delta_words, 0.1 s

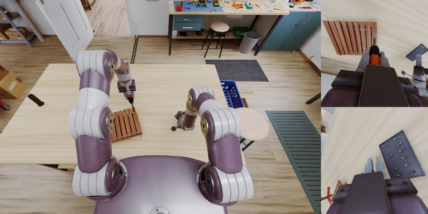R 138 858 502, -8 69 71, 78 49 -38, 12. L -190 673 523, 0 100 -2, 99 0 15, 31. Base. Camera 1693, 0 83 55, 100 0 0

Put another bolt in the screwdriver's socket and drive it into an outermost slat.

R right 23 down 4 away 10 tipnear 11 cw 11 tipleft 6 L left 32 down 13 away 18 ccw 6 close 31 B500500500
